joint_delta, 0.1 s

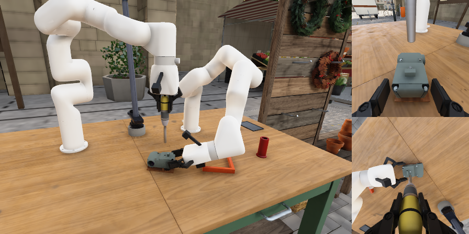R joints 23 2 23 107 0 71 85, 395 24 277, 0 1 -100, -61 -79 -1, 31. L joints -27 47 40 118 39 63 -142, 415 60 48, -50 -79 -34, -84 54 0, 78. Camera 1054 -230 480, -86 39 -33, 41 91 3

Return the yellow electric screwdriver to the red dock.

R512531500457486523722469 L479491492479484542509500
